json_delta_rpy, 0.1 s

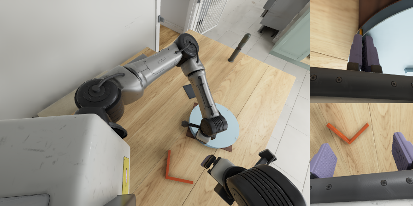R 362 38 274, 13 11 -98, 64 -77 0, 94. L 412 207 63, 0 0 -100, 55 83 0, 5. Base. Camera 165 66 691, 4 49 -87, 100 -8 0

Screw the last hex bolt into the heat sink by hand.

{"left": {"grip": 0.18}}
